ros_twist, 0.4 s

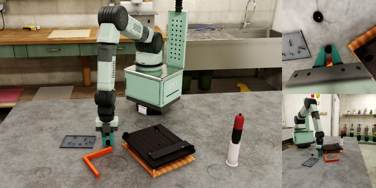R 432 75 18, -1 0 -100, -64 77 0, 21. Camera 1141 840 712, -71 -58 -40, -63 78 0

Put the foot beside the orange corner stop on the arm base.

twist: {linear: {x: 0.008, y: 0.057, z: 0.164}, angular: {x: 0.00, y: 0.02, z: -0.12}}
gripper: {position: 0.000}
